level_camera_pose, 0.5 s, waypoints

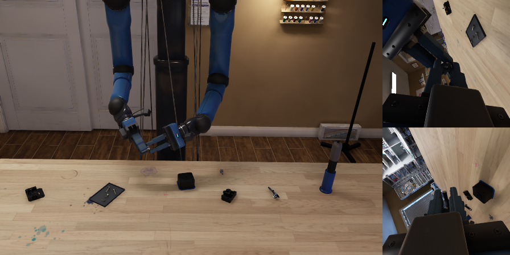R -162 723 1142, 52 42 -74, -1 87 49, 15. L -134 723 1158, -87 25 -43, 41 84 -34, 19. Base. Camera 877, 1 48 88, 100 -3 0
R460681535552542426499587549015 L467681539413525457541584466019 B500500500

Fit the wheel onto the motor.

R458680537551543426499587550015 L468680540413525457541584466000
